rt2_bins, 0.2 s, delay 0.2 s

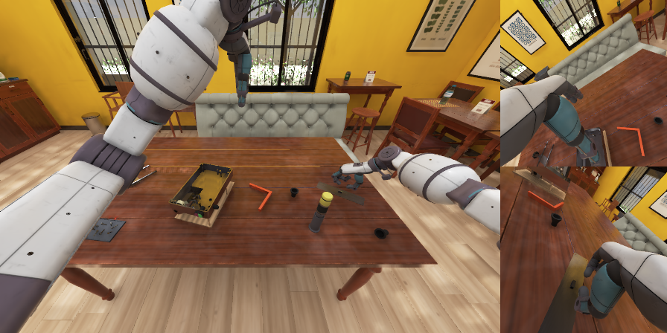R 847 -489 37, 2 3 -100, 59 81 4, 13, tips 25 35 132, 26 81 135, 9 54 92. L 786 25 510, 0 0 -100, -100 0 0, 119, tips 21 14 152, 30 -130 154, 6 -130 154. Base. Head 0 38. Camera 218 0 658, 79 0 -62, 0 -100 0

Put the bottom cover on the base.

0 127 129 126 128 128 128 224 128 128 128 128 128 128 128 128 128 128 128 128 128 128 128 0 128 128 128 128 128 128 128 128 128 128 128 128 128 128
